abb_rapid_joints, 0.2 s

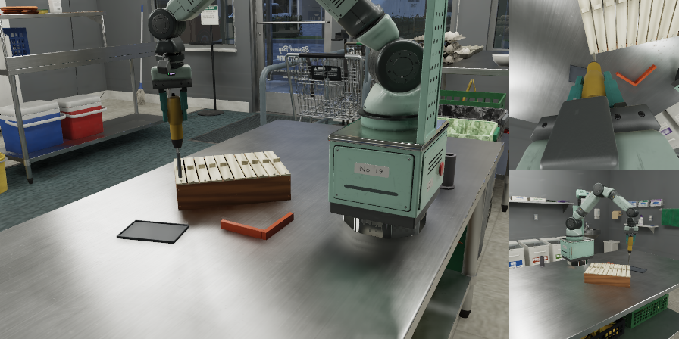R joints -30 38 -10 89 7 53 66, 492 180 258, 0 0 -100, -75 -66 1, 37. Camera -332 1118 513, 51 -80 -31, -85 -53 -3
MoveAbsJ [-29.6,38.1,-9.5,89.2,7.3,53.4,66.4], vmax, fine, tool0;
g_MoveTo 37.2;

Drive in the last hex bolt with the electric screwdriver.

MoveAbsJ [-29.4,38.6,-9.4,89.5,7.4,52.6,66.2], vmax, fine, tool0;
g_MoveTo 0.4;
